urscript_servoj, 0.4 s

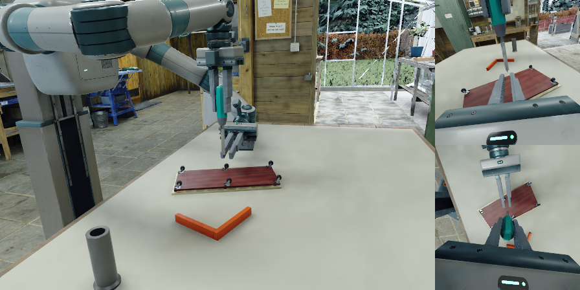R joints 85 24 -80 99 -94 99 1, 599 -72 990, -1 0 -100, 96 -28 0, 28. L joints 53 33 -81 83 -33 37 -97, 599 -40 839, 0 -97 -24, -100 0 0, 16. Torso joints 717. Base. Camera 882 -897 1156, -33 89 -30, 94 33 -5
servoj([1.4806, 0.4159, -1.3899, 1.7290, -1.6334, 1.7312, 0.0164]) # right
rq_move(199) # right
servoj([0.9275, 0.5727, -1.4223, 1.4515, -0.5761, 0.6397, -1.6896]) # left
rq_move(224) # left
set_torso([0.717])
set_base([0.000, 0.000, 0.0000])

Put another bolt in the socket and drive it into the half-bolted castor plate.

servoj([1.4820, 0.4156, -1.3892, 1.7299, -1.6318, 1.7330, 0.0178]) # right
rq_move(255) # right
servoj([0.9265, 0.5812, -1.4184, 1.4551, -0.5745, 0.6476, -1.6911]) # left
set_base([0.000, 0.000, -0.0001])
